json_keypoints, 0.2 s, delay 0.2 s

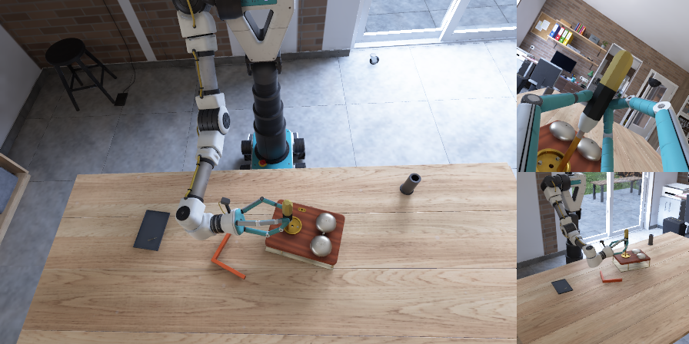R 625 68 969, -1 97 24, 100 0 2, 19, tips 0 -23 198, 4 12 195, -4 12 195. Base. Camera 951 65 1808, -49 -9 -86, -2 100 -9
{"arm": {"points": [625.6, -48.2, 939.5, 605.3, 68.2, 968.2, 644.5, 68.3, 968.9], "thumb": [0.0, -22.8, 198.2], "index": [3.7, 12.1, 195.3], "middle": [-3.6, 12.0, 194.8]}, "base": [0.0, 0.0, 0.000]}

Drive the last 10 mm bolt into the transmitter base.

{"arm": {"points": [625.7, -47.4, 942.5, 605.3, 69.1, 971.0, 644.7, 69.2, 971.7], "thumb": [0.0, 9.0, 186.3], "index": [-17.4, -10.0, 182.2], "middle": [17.1, -9.1, 182.7]}, "base": [0.1, -0.1, 0.000]}
